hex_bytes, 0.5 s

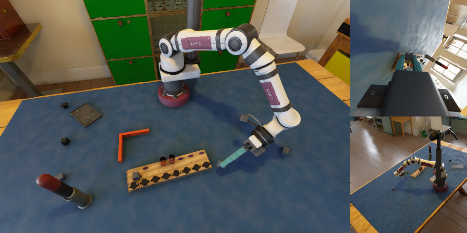R 158 551 240, -73 59 -33, -40 -77 -49, 20. Camera 614, -2 77 64, 100 3 0

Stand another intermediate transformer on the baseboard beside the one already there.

7559789C78257B0C66FFF
